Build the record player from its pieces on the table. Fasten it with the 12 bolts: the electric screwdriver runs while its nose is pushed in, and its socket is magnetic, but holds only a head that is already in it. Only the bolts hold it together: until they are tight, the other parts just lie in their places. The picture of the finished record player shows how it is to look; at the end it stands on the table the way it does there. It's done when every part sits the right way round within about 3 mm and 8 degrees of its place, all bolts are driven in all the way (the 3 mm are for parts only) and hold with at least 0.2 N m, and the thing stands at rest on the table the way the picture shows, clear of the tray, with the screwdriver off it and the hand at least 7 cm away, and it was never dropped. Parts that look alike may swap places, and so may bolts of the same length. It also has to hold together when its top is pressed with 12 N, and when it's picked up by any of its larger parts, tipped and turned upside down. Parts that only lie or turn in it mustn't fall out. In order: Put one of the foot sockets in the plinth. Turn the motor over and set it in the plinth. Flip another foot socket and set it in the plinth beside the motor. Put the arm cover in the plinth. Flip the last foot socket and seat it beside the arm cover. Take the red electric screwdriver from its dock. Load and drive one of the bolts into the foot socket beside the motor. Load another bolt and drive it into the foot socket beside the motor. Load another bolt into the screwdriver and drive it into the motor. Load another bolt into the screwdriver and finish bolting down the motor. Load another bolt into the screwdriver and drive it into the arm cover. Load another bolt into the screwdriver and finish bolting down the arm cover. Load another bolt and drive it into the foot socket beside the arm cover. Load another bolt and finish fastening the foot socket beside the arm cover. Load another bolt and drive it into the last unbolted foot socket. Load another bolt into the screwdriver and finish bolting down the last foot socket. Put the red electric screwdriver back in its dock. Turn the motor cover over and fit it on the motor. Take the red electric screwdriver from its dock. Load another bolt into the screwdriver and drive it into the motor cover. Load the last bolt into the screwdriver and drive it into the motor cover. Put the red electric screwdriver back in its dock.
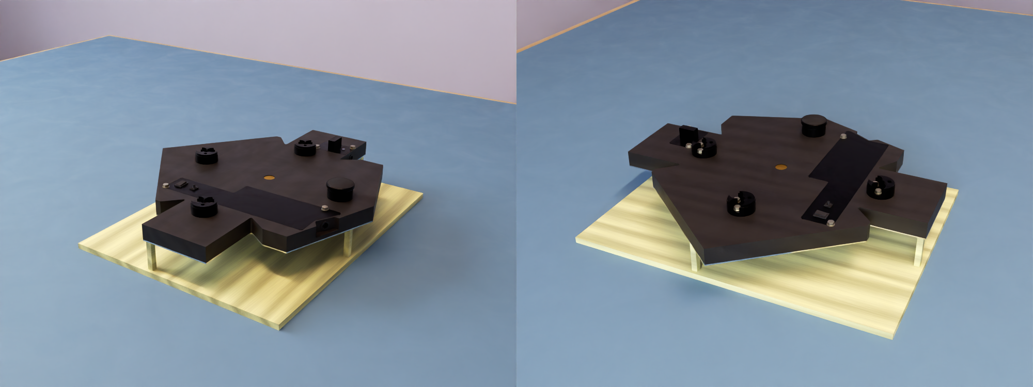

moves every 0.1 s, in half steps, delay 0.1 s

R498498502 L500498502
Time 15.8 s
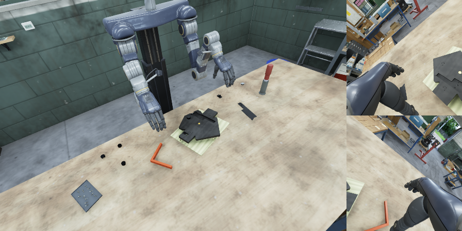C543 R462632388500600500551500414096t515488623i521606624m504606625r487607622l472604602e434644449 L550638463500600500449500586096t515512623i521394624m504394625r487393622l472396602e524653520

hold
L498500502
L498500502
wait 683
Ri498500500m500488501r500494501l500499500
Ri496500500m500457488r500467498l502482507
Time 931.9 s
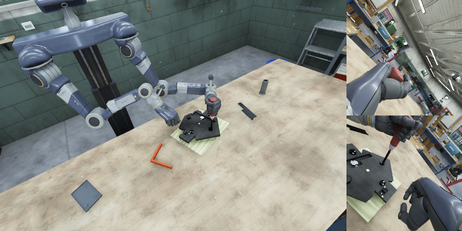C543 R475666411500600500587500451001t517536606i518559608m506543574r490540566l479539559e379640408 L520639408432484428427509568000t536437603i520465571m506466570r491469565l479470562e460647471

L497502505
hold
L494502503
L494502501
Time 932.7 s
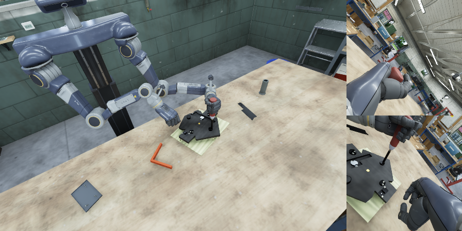C543 R475666411500600500587500451001t517536606i518559608m506543574r490540566l479539559e379640408 L520639408432485428427510568000t536437603i520465571m506466570r491469565l478470563e459647471

L498500502
hold
hold
hold
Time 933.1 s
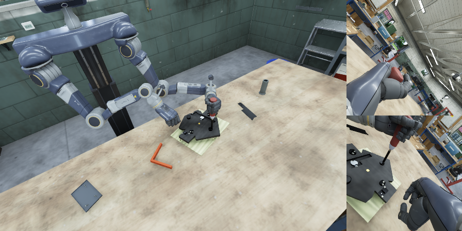C543 R475666411500600500587500451001t517536606i518559608m506543574r490540566l479539559e379640408 L520639408432484429427510568000t536437603i520465571m506466570r491469565l478470563e460647472

Lr498487489
hold
hold
hold
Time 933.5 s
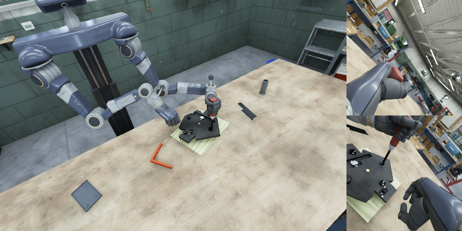C543 R475666411500600500587500451001t517536606i518559608m506543574r490540566l479539559e379640408 L520639408432484429427510568000t536437603i520465571m506466570r491469565l478470563e460647472

hold
hold
hold
hold
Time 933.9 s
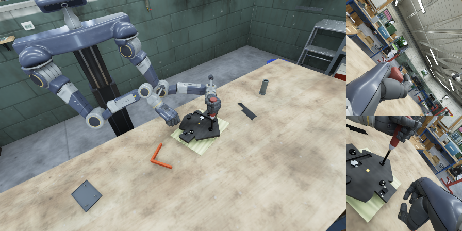C543 R475666411500600500587500451001t517536606i518559608m506543574r490540566l479539559e379640408 L520639408432484429427510568000t536437603i520465571m506466570r491469565l478470563e460647472

L497502496
hold
L498500500
L497502505
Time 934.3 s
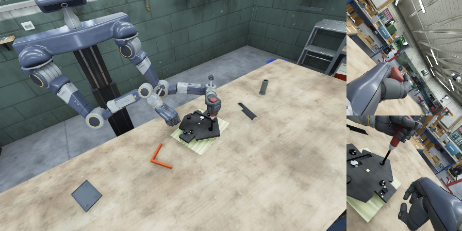C543 R475666411500600500587500451001t517536606i518559608m506543574r490540566l479539559e379640408 L520639408432485428427509568000t536437603i520465571m506466570r491469565l478470563e460647471

Lm499487489
L494502503
L494502501l500491484
L494502499
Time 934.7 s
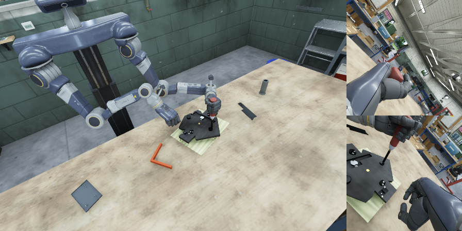C543 R475666411500600500587500451001t517536606i518559608m506543574r490540566l479539559e379640408 L520639408432485428427510568000t536437603i520465571m505466570r491469565l478470563e459647472

L495500497
L498500498
L498502502r499487488
Lm500487489
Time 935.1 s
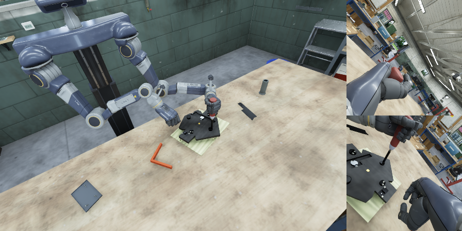C543 R475666411500600500587500451001t517536606i518559608m506543574r490540566l479539559e379640408 L520639408432485428427509568000t536437603i520465571m505466570r491469565l478470562e459647471

hold
hold
hold
hold
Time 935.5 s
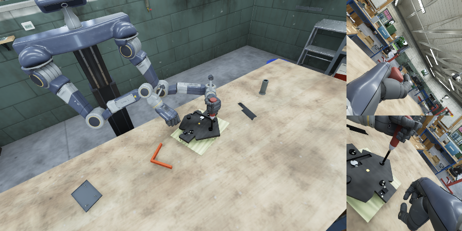C543 R475666411500600500587500451001t517536606i518559608m506543574r490540566l479539559e379640408 L520639408432485429427510568000t536437603i520465571m505466570r491469565l478470562e459647471

hold
hold
hold
Lr499487489
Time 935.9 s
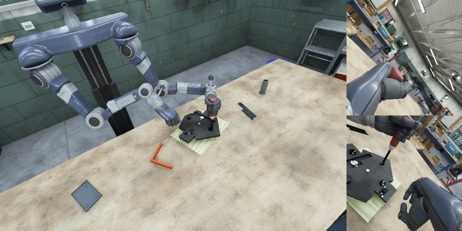C543 R475666411500600500587500451001t517536606i518559608m506543574r490540566l479539559e379640408 L520639408432485429427510568000t536437603i520465571m505466570r491469565l478470562e459647471

hold
hold
Lr498487489
L496504501
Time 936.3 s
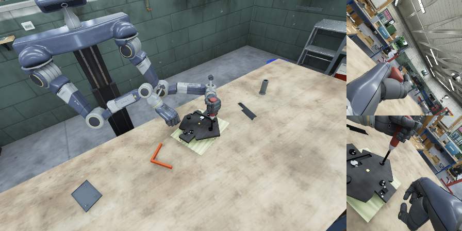C543 R475666411500600500587500451001t517536606i518559608m506543574r490540566l479539559e379640408 L520639408432485429427510568000t536437603i520465571m505466570r491469565l478470562e459647471

L496506501498500502500m500487489
L496508501
hold
L498506500499500504500
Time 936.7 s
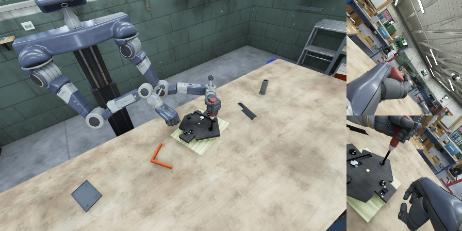C543 R475665411500600500587500451001t517536606i518559608m506543574r490540566l479539559e379640408 L520640408432484429427510568000t536437603i520465571m506466570r491469565l478470562e459647471

L498506500
hold
L496506501
hold
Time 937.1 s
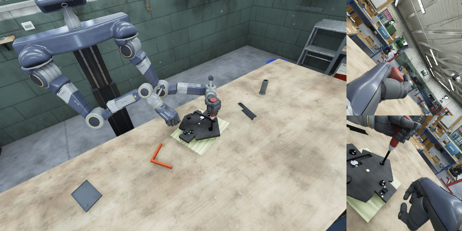C543 R475666411500600500587500451001t517536606i518559608m506543574r490540566l479539559e379640408 L520640409432484428427510567000t536437603i520465571m506466570r491469565l478470562e460647471

hold
hold
hold
L496506499e498500486
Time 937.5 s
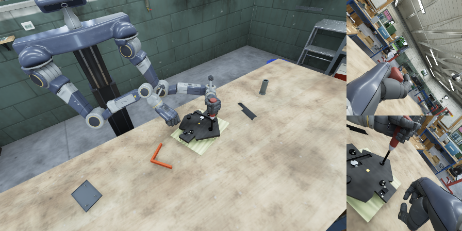C543 R475666411500600500587500451001t517536606i518559608m506543574r490540566l479539559e379640408 L520640409432484428427510567000t536437603i520465571m506466570r491469565l478470562e460647471

Lr499487489
L496506499
L496508501
hold
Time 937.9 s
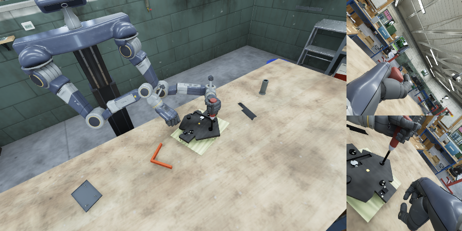C543 R475665411500600500587500451001t517536606i518559608m506543574r490540566l479539559e379640408 L520640408432484428427510567000t536437603i520465572m506466570r491469565l478470562e459647470

L496506501
hold
hold
L496508501
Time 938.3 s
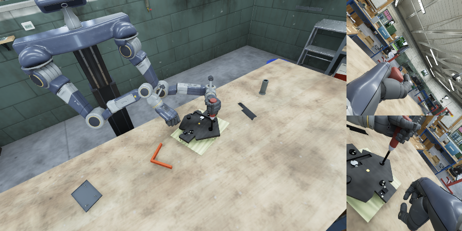C543 R475665411500600500587500451001t517536606i518559608m506543574r490540566l479539559e379640408 L520641408432484428427510567000t536437603i520465571m506466570r491469565l478470562e459647470

hold
hold
hold
hold
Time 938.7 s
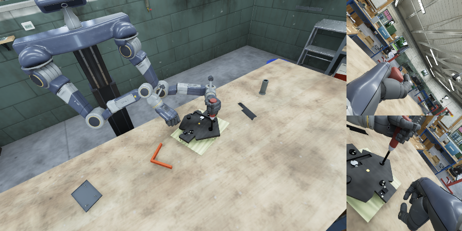C543 R475665411500600500587500451001t517536606i518559608m506543574r490540566l479539559e379640408 L520641408432484428427510567000t536437603i520465571m506466570r491469565l478470562e460647470

hold
hold
hold
hold
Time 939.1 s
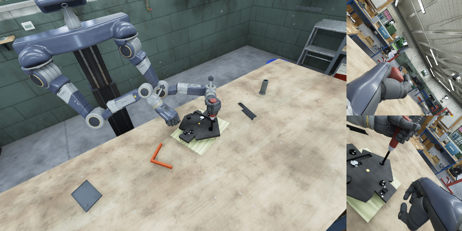C543 R475666411500600500587500451001t517536606i518559608m506543574r490540566l479539559e379640408 L520641408432484428427510567000t536437603i520465571m506466570r491469565l478470562e460647470

hold
hold
Lr498487489
R494500499t500497500i500502500
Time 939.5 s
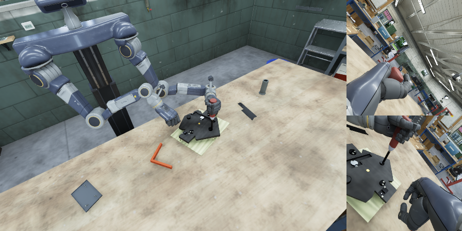C543 R475665411500600500587500451001t517536606i518559608m506543574r490540566l479539559e379640408 L520641408432484428427510567000t536437603i520465571m506466570r491469565l478470562e460647470

R485500494500498500500 L496508501
R472498486500496500500
R454498474502496500500
R438500465504494499500
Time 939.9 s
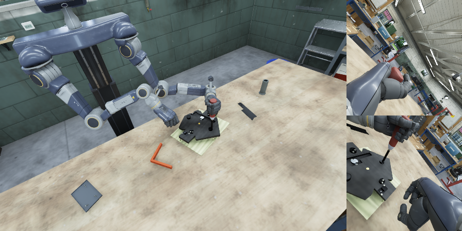C543 R471665409500600500588500453004t517533606i518561608m506543574r490540566l479539559e374643407 L520641409432484428427510567000t536437603i520465571m506466570r491469565l478470562e460647470

R423502457504492499500
R414502450504492499500
R410504449504492499500
R408506453504492499500
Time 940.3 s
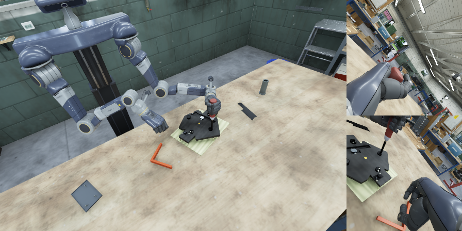C543 R454666399501600504591501458004t517533606i518561608m506543574r490540566l479539559e357650408 L520641408432484428427510567000t536437603i520465571m506466570r491469565l478470562e460647470

R407504457504492499500
R407502459504492499500
R407498459504492499500
R409496457504492499500 L496508499i502491484
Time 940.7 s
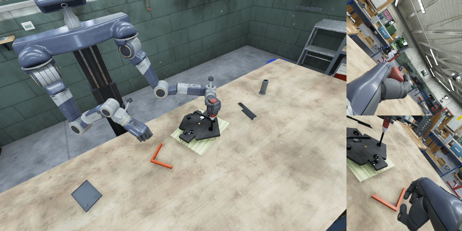C543 R434667389502600507593500463004t517533606i518561608m506543574r490540566l479539559e343655416 L520641409432484428427510567000t536437603i520465572m506466571r491469565l478470563e459647470

R410494453504492499500
R412496450502492500500
R414500450502492500500
R414502452504492499500
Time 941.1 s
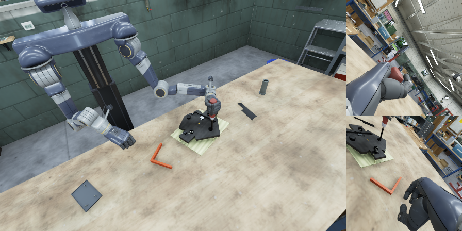C543 R414666379503600509595500469004t517533606i518561608m506543574r490540566l479539559e337655423 L520641408432484428427510567000t536437603i520465572m506466570r491469565l478470562e460647470

R412502454504490499500
R409502457504490501500
R409502457504492501500
R413506456504492499500
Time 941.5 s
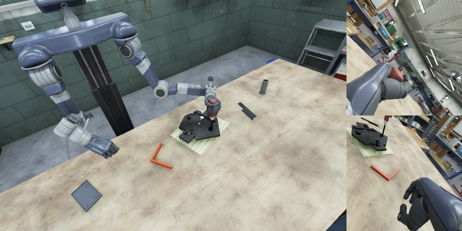C543 R394666369503599512597500476004t517533606i518561608m506543574r490540566l479539559e337655423 L520641408432484428427510567000t536437603i520465572m506466570r491469565l478470562e460647470

R419516455506490499500
R425528456506488499500 Li501491484
R430544464506484499500
R435558471508482499500
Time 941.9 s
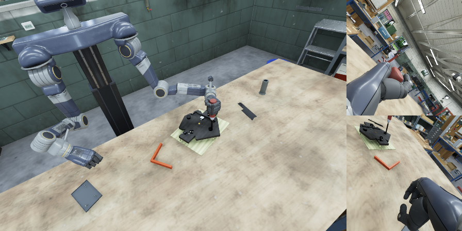C543 R377671359503599516599499484004t517533606i518561608m506543574r490540566l479539559e338655418 L520641408432484428427510567000t536437603i520465572m506466570r491469565l478470562e460647470

R442570474508482497500
R446580474508482497500 Lr499487489
R447582469508480499500
R449576467508480499500
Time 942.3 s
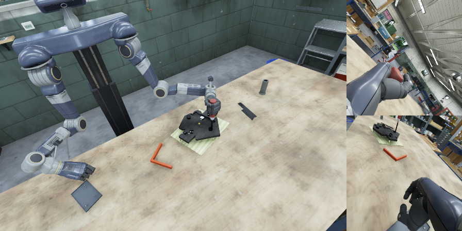C543 R364687353503597523600497498004t517533606i518561608m506543574r490540566l479539559e338654410 L520641408432485428427510567000t536437603i520465571m506466570r491469565l478470562e460647470

R453564471506484499500
R462552477506486497500
R474536486504490499500
R483522494502494500500 Lm499488488
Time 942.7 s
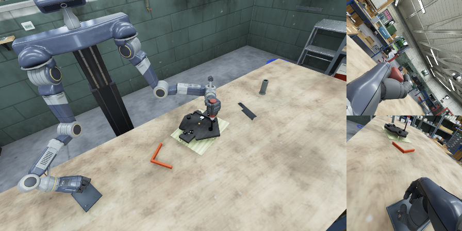C543 R355701347502596529599495510004t517533606i518561608m506543574r490540566l479539559e336651400 L520641408432485428427510567000t536437603i520465571m506466570r491469565l478470562e460647470

R492510499
L498508502
hold
hold
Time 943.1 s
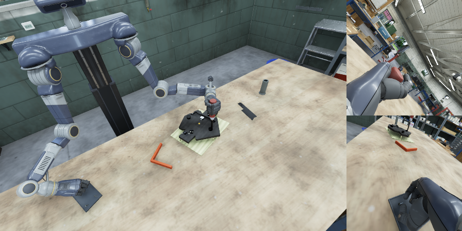C543 R353703347502595530599495511004t517533606i518561608m506543574r490540566l479539559e335651399 L520641408432485428427510567000t536437603i520465571m505466570r491469565l478470562e460647470

hold
hold
hold
Lm500487489
